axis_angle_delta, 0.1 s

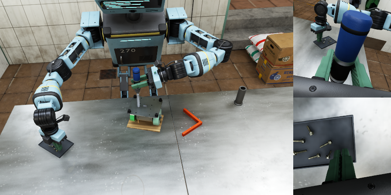R 686 -400 30, 2 0 -100, 49 87 2, 3. L 540 -23 268, 3 -97 -25, -100 -3 0, 31. Base. Camera 1383 -7 948, -74 3 -67, 7 100 -3

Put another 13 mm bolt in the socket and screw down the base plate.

right position: -0.4 0.6 2.3; rotation: 0.31 -0.60 0.74 8.2; gripper: 0.0
left position: 0.0 0.0 -0.4; rotation: 0.18 0.98 -0.10 0.2; gripper: 0.0
